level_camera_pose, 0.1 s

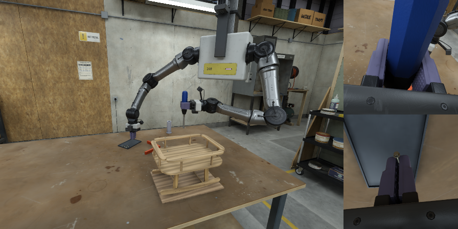R -272 468 1108, 1 99 -11, 95 -4 -30, 2. L 70 187 947, -100 1 -2, -2 -1 100, 32. Base. Camera 519, 1 25 97, 100 -3 0
R432617527501599489595496470002 L518547487400501498498499600032 B500500500

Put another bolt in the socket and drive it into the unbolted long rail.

R437612524509597478586481452005 L508538484402501480480499598020
